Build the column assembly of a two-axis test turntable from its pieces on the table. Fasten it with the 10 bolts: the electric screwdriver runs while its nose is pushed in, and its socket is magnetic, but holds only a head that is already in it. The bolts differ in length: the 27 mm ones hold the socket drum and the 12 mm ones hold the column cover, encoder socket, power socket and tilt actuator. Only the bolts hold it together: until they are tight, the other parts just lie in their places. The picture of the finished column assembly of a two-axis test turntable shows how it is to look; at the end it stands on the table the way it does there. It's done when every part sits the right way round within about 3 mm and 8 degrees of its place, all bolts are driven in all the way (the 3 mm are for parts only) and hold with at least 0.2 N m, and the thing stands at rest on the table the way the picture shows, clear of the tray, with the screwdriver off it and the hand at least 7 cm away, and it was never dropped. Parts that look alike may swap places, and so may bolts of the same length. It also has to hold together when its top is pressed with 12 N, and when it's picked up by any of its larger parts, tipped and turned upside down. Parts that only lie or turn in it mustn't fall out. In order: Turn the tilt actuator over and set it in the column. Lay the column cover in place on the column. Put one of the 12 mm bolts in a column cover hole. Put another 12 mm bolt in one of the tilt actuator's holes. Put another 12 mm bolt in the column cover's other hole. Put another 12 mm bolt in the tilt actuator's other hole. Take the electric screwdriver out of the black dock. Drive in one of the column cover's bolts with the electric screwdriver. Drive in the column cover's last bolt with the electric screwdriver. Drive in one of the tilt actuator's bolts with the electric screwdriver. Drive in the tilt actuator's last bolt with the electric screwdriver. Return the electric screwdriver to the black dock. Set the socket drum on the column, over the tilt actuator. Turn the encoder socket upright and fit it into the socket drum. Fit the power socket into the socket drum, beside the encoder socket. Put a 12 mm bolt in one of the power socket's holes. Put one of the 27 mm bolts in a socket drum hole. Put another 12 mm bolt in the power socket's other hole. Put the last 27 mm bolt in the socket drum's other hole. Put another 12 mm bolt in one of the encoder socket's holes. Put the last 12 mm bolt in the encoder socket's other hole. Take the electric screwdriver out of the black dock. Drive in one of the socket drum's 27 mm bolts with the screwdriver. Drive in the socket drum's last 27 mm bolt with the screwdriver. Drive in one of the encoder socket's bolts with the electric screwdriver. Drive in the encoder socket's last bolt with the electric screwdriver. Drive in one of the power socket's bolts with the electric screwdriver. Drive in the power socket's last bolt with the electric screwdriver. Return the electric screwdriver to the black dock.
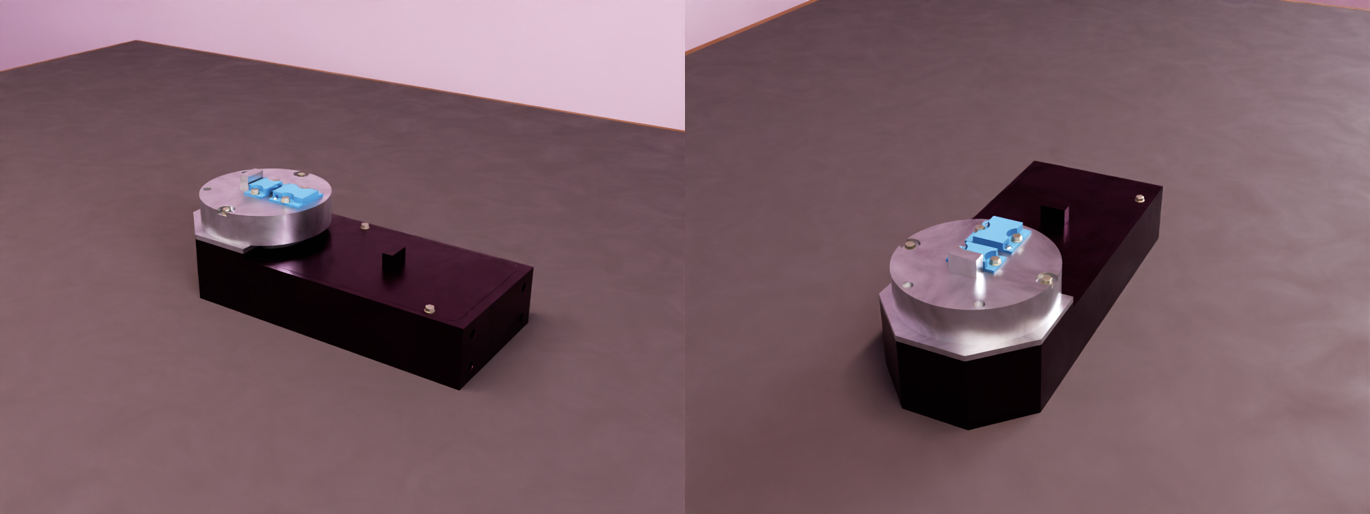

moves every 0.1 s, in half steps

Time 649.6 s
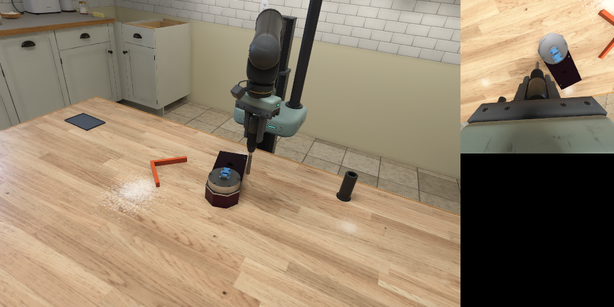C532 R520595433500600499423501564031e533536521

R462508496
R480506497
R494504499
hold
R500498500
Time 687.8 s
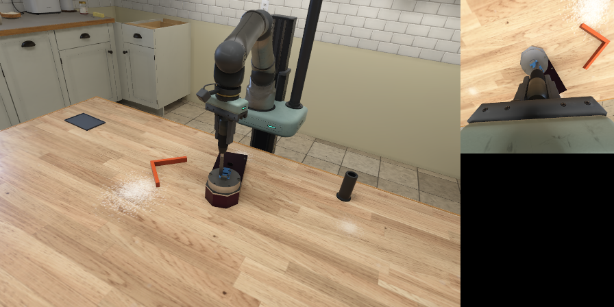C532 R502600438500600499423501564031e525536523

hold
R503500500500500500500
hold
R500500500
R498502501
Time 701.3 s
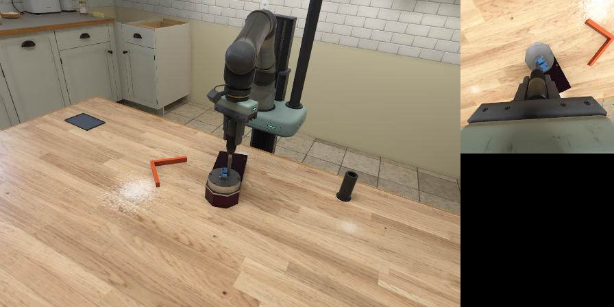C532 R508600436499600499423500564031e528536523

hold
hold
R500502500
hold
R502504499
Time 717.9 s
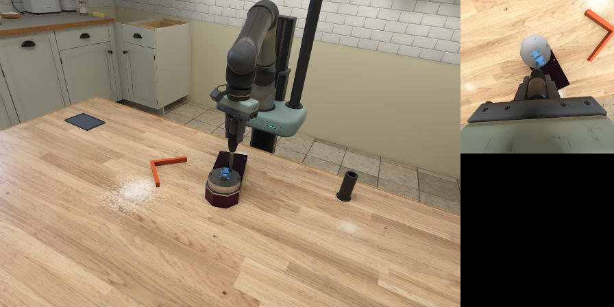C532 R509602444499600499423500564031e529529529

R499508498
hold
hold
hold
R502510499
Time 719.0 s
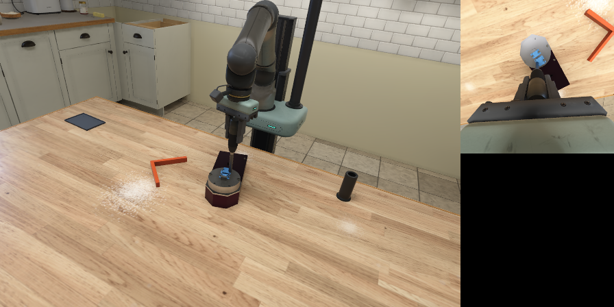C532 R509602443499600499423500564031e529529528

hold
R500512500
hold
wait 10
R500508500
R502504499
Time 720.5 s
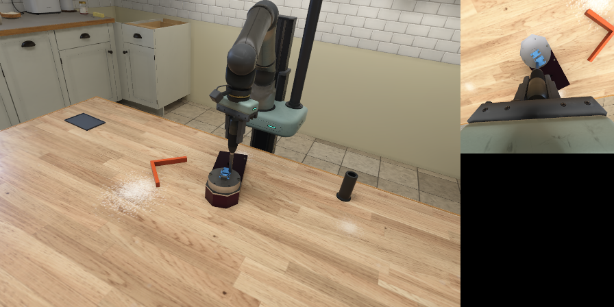C532 R509602444499600499423500564031e529529528

R502498499
R502492499
R502482499
R500472500
R490470500
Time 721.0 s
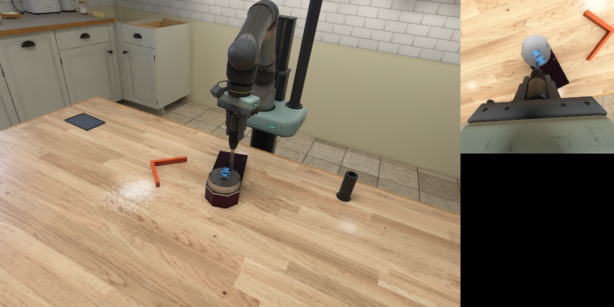C532 R509598443499600499423500564031e530529529

R477480499
R470490497
R472498496
R478504494
R486504498
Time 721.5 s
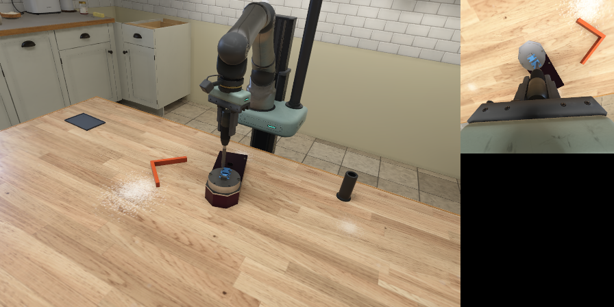C532 R503596442500600499423500564031e526531528

R493502500
R498500501
hold
hold
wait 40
R500500503
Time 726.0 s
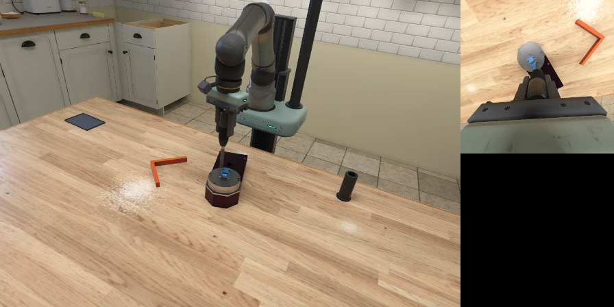C532 R502597442500600499423500564031e526531527

R502504506
R503506508
R504504509
R503502510
R503504510
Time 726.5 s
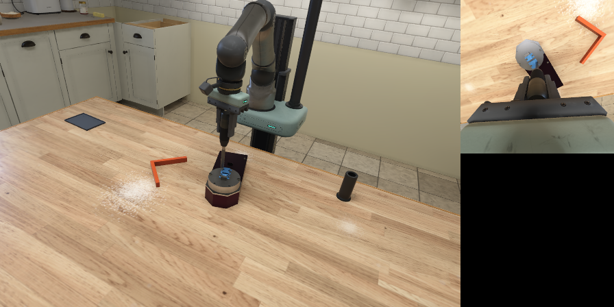C532 R503598445500600499423500564031e527529529

R502506506
R501508502
R500506500
R500504500
R500502497
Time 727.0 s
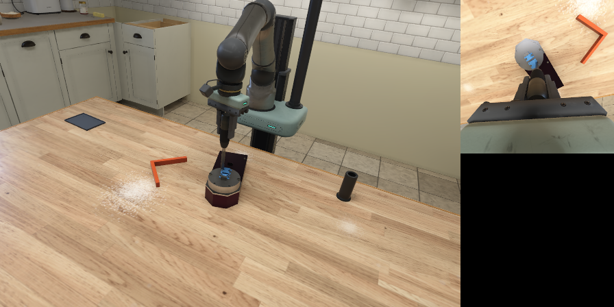C532 R503600445500600499423501564031e527528530

R501502494
R501502492
R501502492
hold
hold
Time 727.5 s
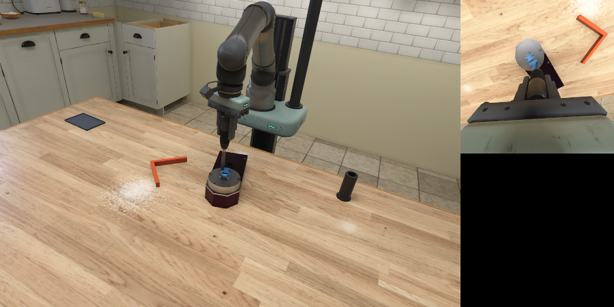C532 R503600444499600500423499564031e527530528

R500498500
R500498503
R500500503
R498502501
R500506500
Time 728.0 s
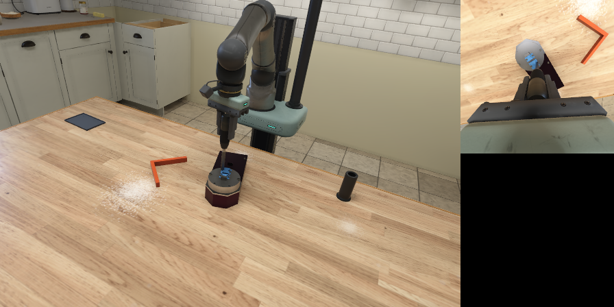C532 R503600445500600499423501564031e527529529

R500508500
R500510500
R499510498
R499510498
R500510500
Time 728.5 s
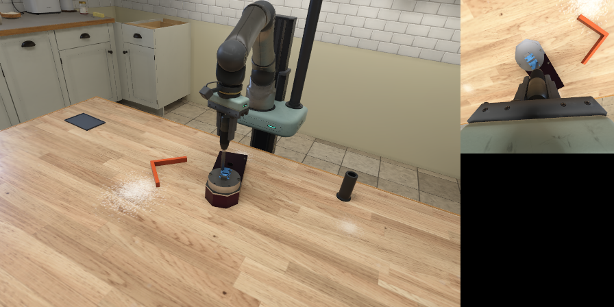C532 R503601445500600499423500564031e527529529

R500510500
hold
hold
R500510500
hold
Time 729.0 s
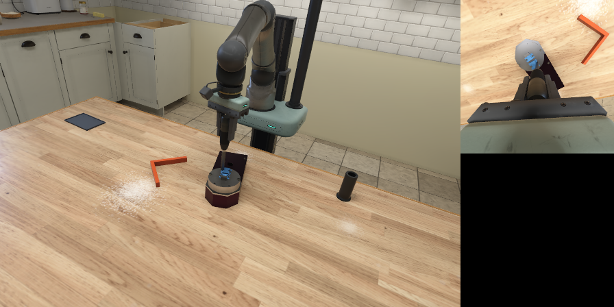C532 R503601445500600499423501564031e527529529

hold
hold
hold
R500510500
R500512497
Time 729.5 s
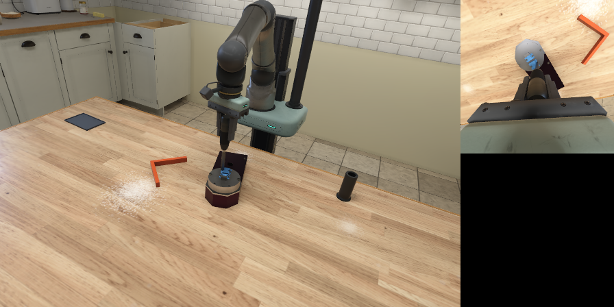C532 R503601445500600499423500564031e527529529

hold
hold
R500510497
hold
hold
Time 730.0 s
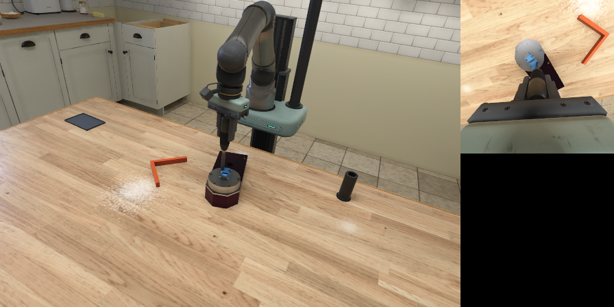C532 R503602444499600499423500564031e527530528

hold
R499510498
hold
R498510501
hold
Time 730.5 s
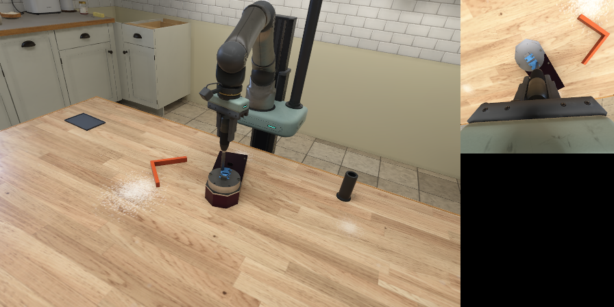C532 R503602445500600499423501564031e527530529

hold
hold
hold
hold
hold
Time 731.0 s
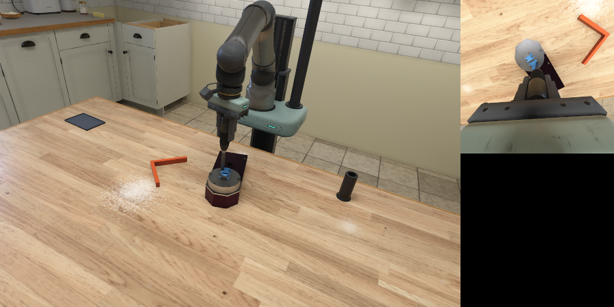C532 R503602445500600499423501564031e527529529

hold
R499510498
R499512498
R500512500
hold
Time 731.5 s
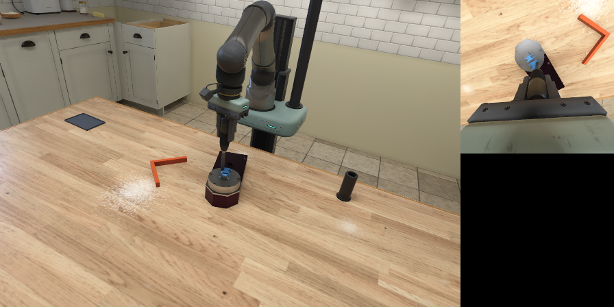C532 R503602445500600499423501564031e527529529

hold
hold
hold
hold
R500512500
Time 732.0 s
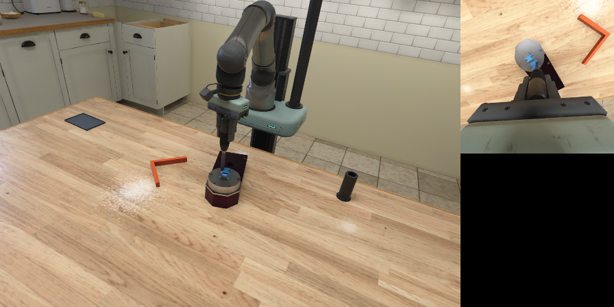C532 R503602445500600499423500564031e527529529

R499512498
hold
R499510498
hold
hold
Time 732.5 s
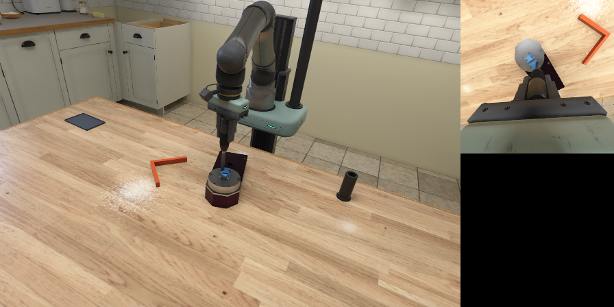C532 R503602445500600499423500564031e526530529

hold
hold
hold
hold
hold
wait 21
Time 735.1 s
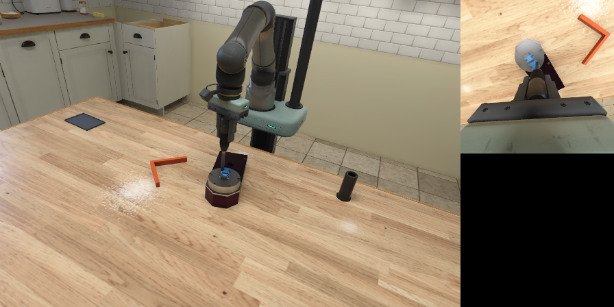C532 R503602445500600499423500564031e527530529

hold
hold
hold
hold
hold
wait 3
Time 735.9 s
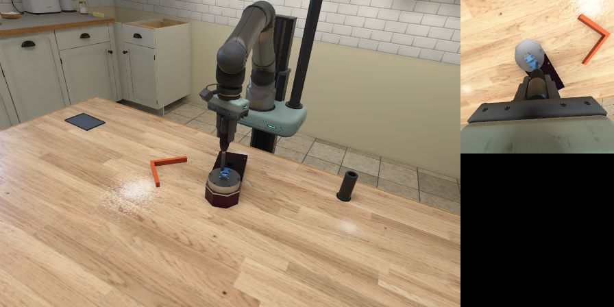C532 R503602445500600499423500564031e527530529

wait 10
R500506500
R500500500
R500490500
R502482499
R504470499
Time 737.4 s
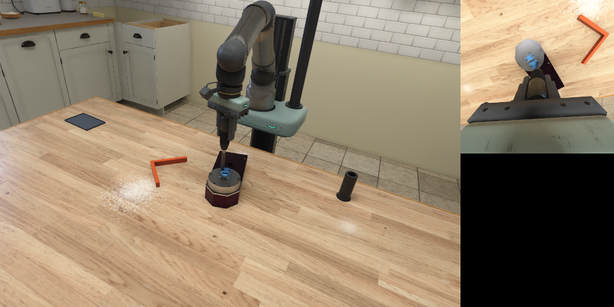C532 R503600444500600499423500564031e527529529

R516466501
R533476501
R553484501
R574490500
R592492499
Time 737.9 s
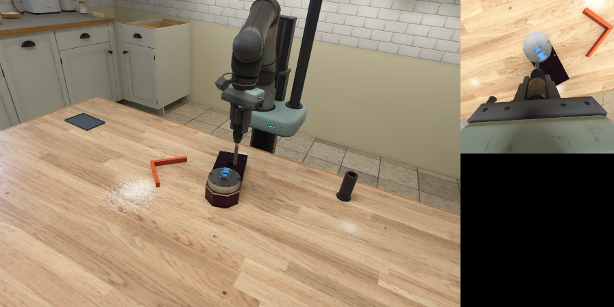C532 R515594444500600499423500564031e532526531

R597494500
R598494502
R598494502
R600494501
R599492499
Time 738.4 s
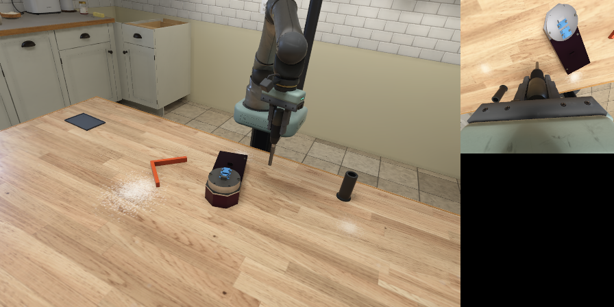C532 R543593445500600499423500564031e543523533

R595494497
R593496498
R594494500
R600492501
R603494501
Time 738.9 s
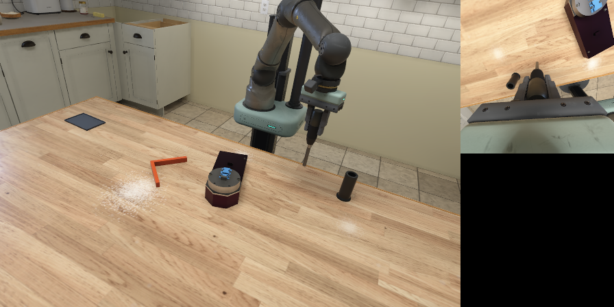C532 R570591444500600499423500564031e554525532

R601498502
R600498501
R600498498
R596498496
R580500498
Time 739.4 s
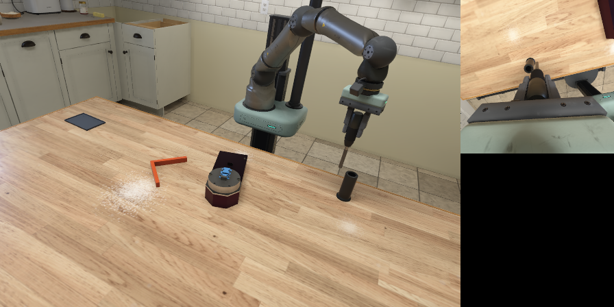C532 R595591444500600499423500564031e566531528

R560502500
R536502501
R517502500
hold
hold
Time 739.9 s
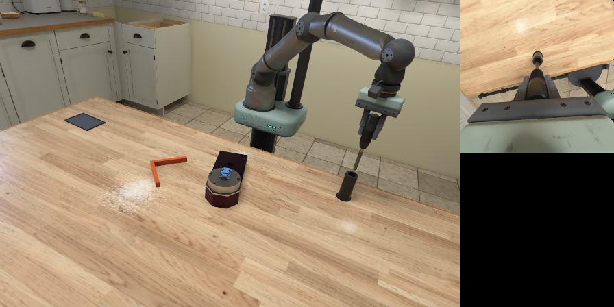C532 R607592444500600499423500564031e571535526

hold
hold
R500500500
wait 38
R498502501
R500508503
R501520502
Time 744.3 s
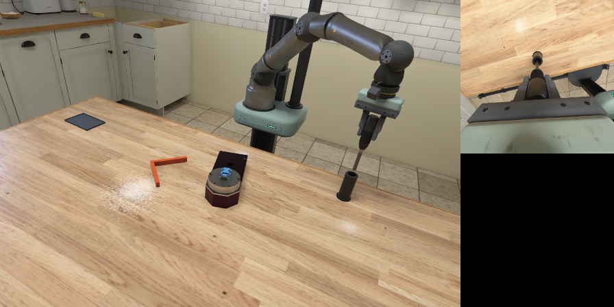C532 R607593444500600499423500564031e571534526

R502530499
R500542500
R500550500
R500556500
R497560500
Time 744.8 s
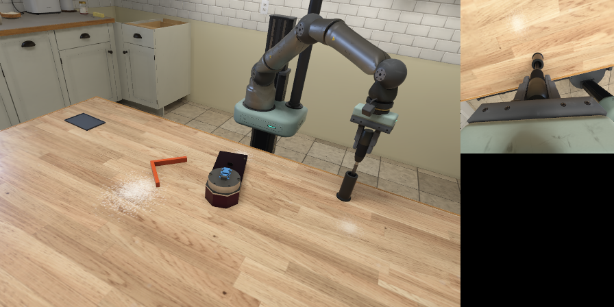C532 R607606444500600499423500564031e571536525

R498552501
R501542502
R501532502
R498526501
R498518501
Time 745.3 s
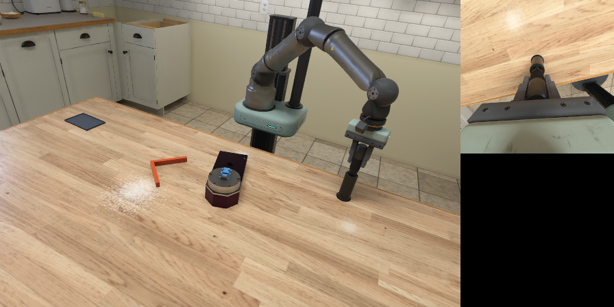C532 R607618445500600499423500564031e571538524

R499512498
R500506500
hold
R500500503
hold
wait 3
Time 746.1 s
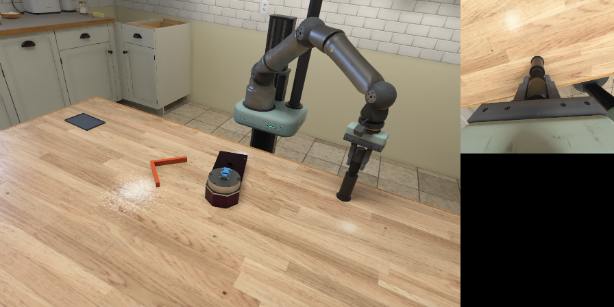C532 R607619444500600499423501564031e571538523

R500502503501500502520
hold
hold
hold
hold
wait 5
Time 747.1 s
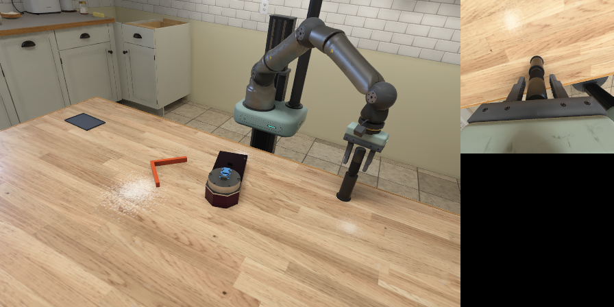C532 R607620445499600499423500564051e572538523

R500494500
R500484500
R499468498
R499454498
R500438500
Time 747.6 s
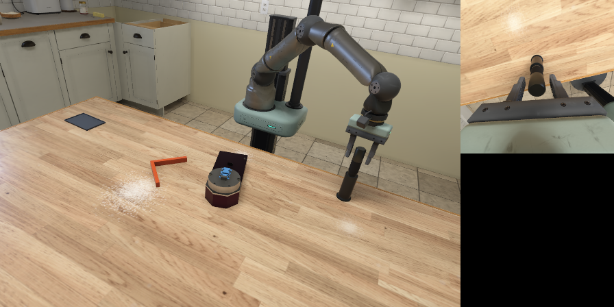C532 R607611444499600499423500564051e571537524

R501426502
R501426502
R498436501
R498452501
R499466498
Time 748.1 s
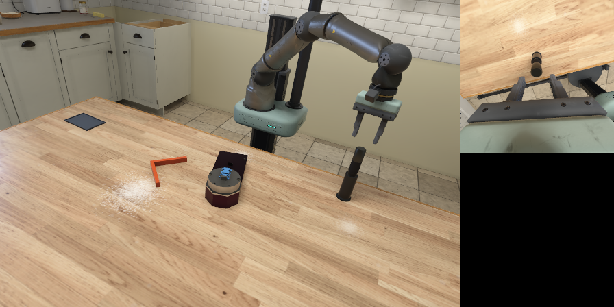C532 R607594445499600499423500564051e571534527

R500482497
R500494500
hold
hold
hold
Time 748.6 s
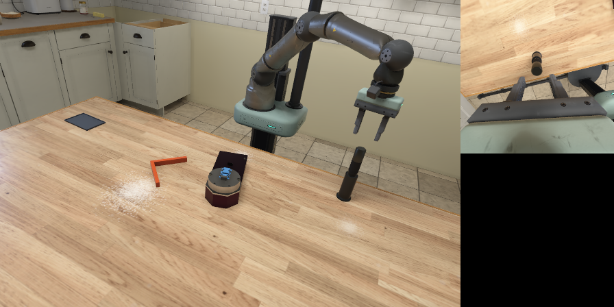C532 R607592445499600499423500564051e571534527

hold
hold
hold
hold
hold
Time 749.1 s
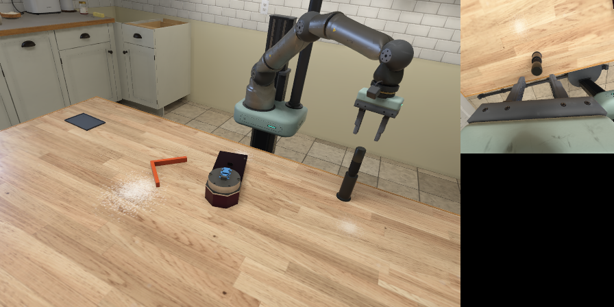C532 R607592445499600499423500564051e571534527

done
